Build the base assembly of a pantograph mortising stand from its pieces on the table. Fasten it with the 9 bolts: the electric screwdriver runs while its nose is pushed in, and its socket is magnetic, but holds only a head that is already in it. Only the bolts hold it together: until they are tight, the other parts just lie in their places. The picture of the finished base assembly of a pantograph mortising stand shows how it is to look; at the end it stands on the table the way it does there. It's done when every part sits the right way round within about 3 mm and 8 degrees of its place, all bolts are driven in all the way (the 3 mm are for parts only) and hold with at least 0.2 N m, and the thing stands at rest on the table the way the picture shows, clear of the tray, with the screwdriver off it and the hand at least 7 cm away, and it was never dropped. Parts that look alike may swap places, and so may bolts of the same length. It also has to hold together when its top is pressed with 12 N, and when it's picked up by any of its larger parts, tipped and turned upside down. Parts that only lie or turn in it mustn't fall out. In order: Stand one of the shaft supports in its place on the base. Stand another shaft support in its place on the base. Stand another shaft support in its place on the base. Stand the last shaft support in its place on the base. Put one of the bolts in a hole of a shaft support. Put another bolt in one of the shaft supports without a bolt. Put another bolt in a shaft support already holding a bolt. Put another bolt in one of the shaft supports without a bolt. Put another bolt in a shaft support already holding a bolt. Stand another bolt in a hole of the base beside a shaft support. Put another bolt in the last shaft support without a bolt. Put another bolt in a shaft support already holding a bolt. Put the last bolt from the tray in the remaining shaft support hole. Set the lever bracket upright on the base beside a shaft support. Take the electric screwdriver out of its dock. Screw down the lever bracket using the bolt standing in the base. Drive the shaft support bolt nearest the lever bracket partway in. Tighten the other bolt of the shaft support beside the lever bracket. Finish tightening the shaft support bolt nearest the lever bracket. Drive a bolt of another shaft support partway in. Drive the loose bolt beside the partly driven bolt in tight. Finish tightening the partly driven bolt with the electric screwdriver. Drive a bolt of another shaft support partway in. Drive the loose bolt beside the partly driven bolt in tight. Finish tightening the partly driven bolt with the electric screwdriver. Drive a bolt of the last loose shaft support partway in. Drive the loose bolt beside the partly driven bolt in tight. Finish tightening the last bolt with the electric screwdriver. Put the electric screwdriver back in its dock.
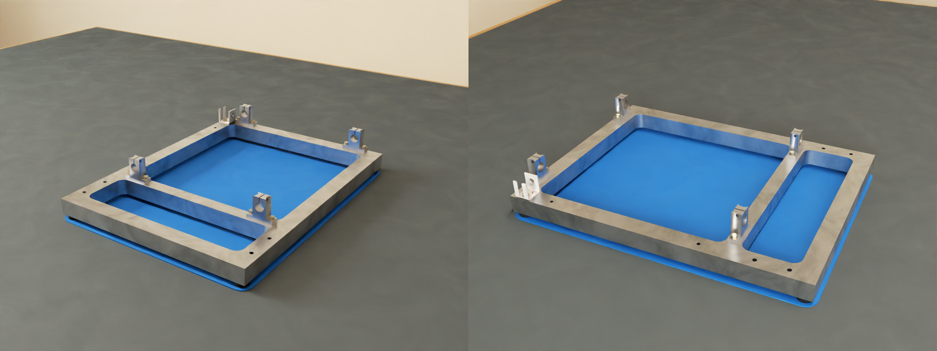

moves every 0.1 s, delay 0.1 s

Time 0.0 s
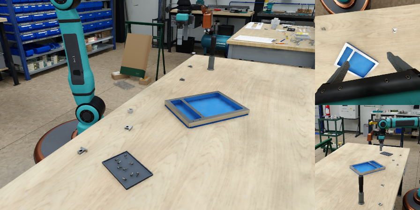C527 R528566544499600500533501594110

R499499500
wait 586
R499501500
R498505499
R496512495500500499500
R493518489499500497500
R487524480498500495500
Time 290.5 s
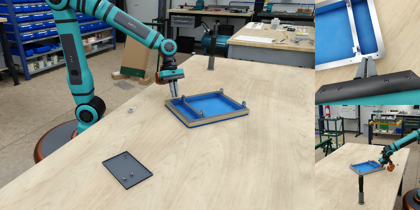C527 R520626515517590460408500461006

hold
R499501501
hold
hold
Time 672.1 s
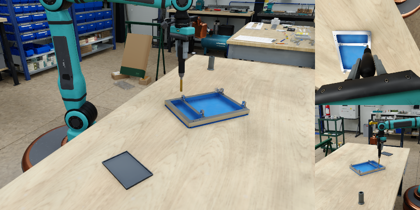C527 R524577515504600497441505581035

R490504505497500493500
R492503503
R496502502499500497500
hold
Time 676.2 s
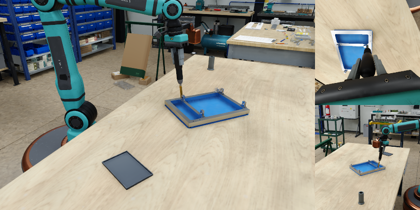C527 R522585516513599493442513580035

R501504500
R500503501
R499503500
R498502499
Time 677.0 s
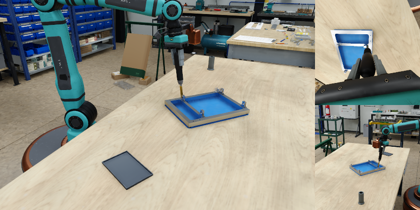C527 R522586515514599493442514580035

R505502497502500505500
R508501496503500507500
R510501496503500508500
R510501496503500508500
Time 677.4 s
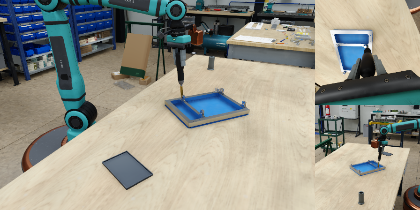C527 R524586514508600496441508580035

R509501496503500508500
R507502496503500506500
R504502497
R502502499501500502500
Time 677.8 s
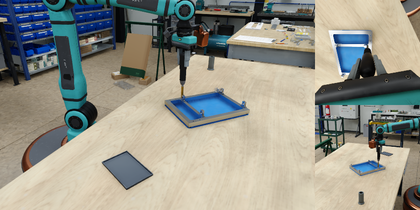C527 R527586513501600499441502581035

hold
R500502501
R499502501
R498502500
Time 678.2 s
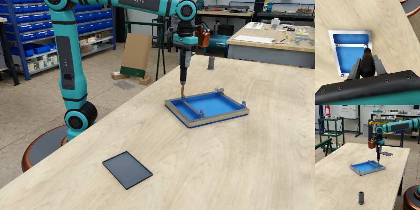C527 R528586513499600499441501580035

R498501500
R499498499
R500496500
hold
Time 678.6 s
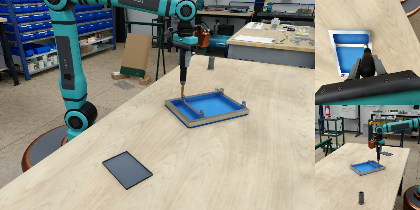C527 R528585513500600499441500580035

hold
hold
hold
hold
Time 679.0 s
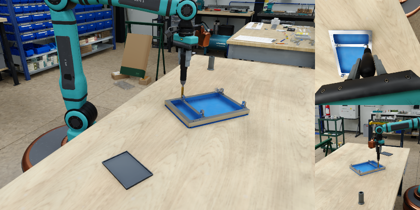C527 R528585513499600499441500581035

hold
hold
hold
hold
hold
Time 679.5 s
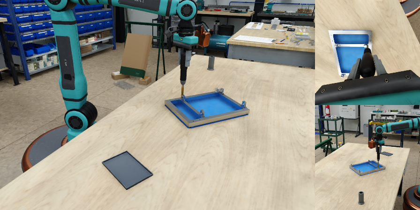C527 R528585513499600499441500581035

hold
hold
R499497500
R499494500
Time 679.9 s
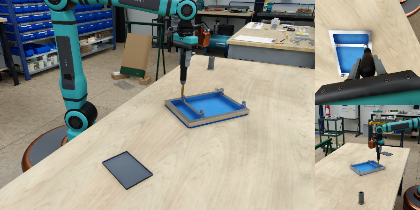C527 R528585513499600499441500581035

R499488499
R499477499
R499469498
R503470493
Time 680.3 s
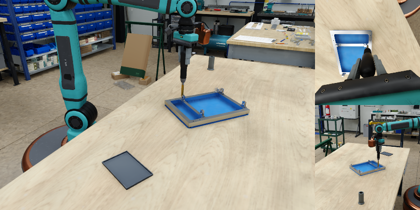C527 R528580513499600499441500581035

R506477487
R508488485
R506496487
R503499492
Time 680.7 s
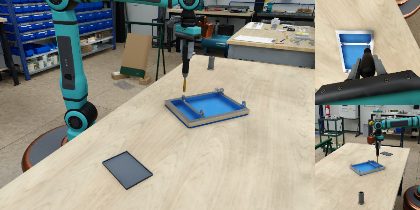C527 R530575509499600499441500581035

hold
hold
hold
hold
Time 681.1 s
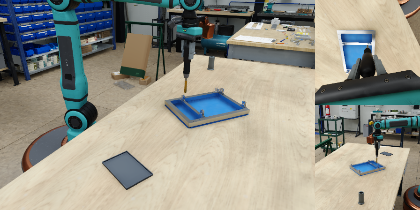C527 R530575508499600499441500581035

hold
hold
hold
hold
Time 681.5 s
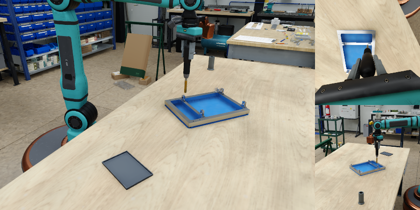C527 R530575508499600499441500581035

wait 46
R499499500
R498500499
R497502498
R497504498
R498505499
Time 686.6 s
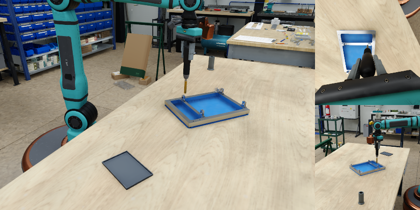C527 R530577507499600499441500581035

R498505500
R498506501
R498506501
R499506500
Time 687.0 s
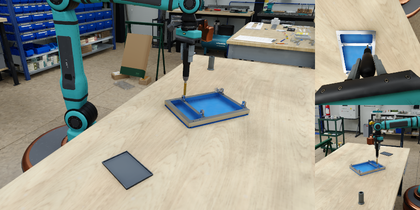C527 R530579507499600499441500581035

R499505501
R499505501
R498505501
R498505501
